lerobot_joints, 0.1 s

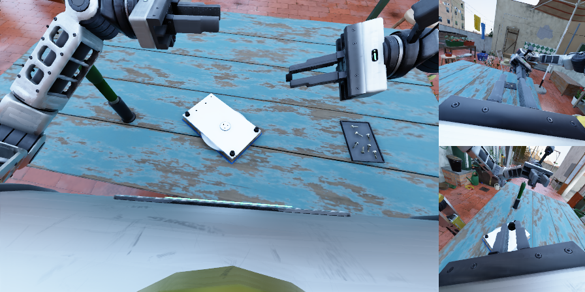R joints 45 71 -49 119 139 -53 82, 364 -123 1012, 0 95 -33, 87 16 47, 15. L joints 39 41 -33 109 128 -53 122, 420 38 1074, 0 -100 0, -100 0 0, 27. Torso joints 377. Base. Head 4 64. Camera 102 4 1228, 44 3 -90, 7 -100 0
{"right_j1.pos": 45.2, "right_j2.pos": 71.0, "right_j3.pos": -49.1, "right_j4.pos": 118.8, "right_j5.pos": 139.2, "right_j6.pos": -52.7, "right_j7.pos": 81.6, "right_grip.pos": 14, "left_j1.pos": 39.2, "left_j2.pos": 40.8, "left_j3.pos": -32.9, "left_j4.pos": 108.5, "left_j5.pos": 127.5, "left_j6.pos": -53.3, "left_j7.pos": 122.4, "left_grip.pos": 24, "t1.pos": 376.8, "forward.pos": 0.0, "left.pos": 0.0, "turn_left.pos": 0.0, "pan.pos": 4.0, "tilt.pos": 64.0}

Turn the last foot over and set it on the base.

{"right_j1.pos": 48.6, "right_j2.pos": 62.2, "right_j3.pos": -50.6, "right_j4.pos": 114.7, "right_j5.pos": 142.3, "right_j6.pos": -48.9, "right_j7.pos": 95.2, "right_grip.pos": 0, "left_j1.pos": 39.2, "left_j2.pos": 40.7, "left_j3.pos": -32.9, "left_j4.pos": 108.5, "left_j5.pos": 127.6, "left_j6.pos": -53.3, "left_j7.pos": 122.4, "left_grip.pos": 24, "t1.pos": 376.6, "forward.pos": -0.2, "left.pos": 0.0, "turn_left.pos": 0.0, "pan.pos": 4.1, "tilt.pos": 64.0}
